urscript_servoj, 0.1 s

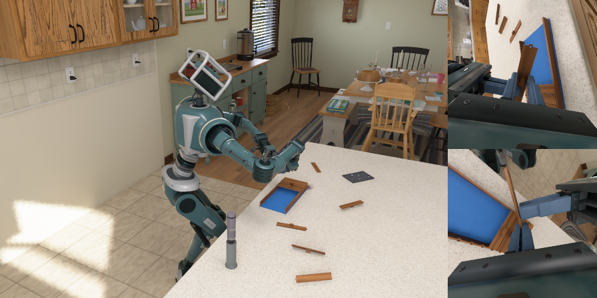R joints 52 74 -55 113 -73 74 -147, 392 -251 125, 0 53 -85, 0 85 53, 2. L joints 73 6 -92 98 -112 30 -86, 357 -233 126, 1 -85 -53, 0 53 -85, 21. Torso joints 330. Base. Camera -510 -1784 985, 32 86 -39, 94 -35 0
servoj([0.9134, 1.2899, -0.9583, 1.9754, -1.2718, 1.2915, -2.5702]) # right
rq_move(249) # right
servoj([1.2687, 0.1123, -1.6134, 1.7041, -1.9514, 0.5224, -1.4937]) # left
rq_move(207) # left
set_torso([0.330])
set_base([0.000, 0.000, 0.0000])

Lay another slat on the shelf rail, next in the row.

rq_move(255) # right
servoj([1.2645, 0.1149, -1.6127, 1.7032, -1.9460, 0.5145, -1.4997]) # left
rq_move(255) # left
set_base([0.000, 0.000, -0.0002])
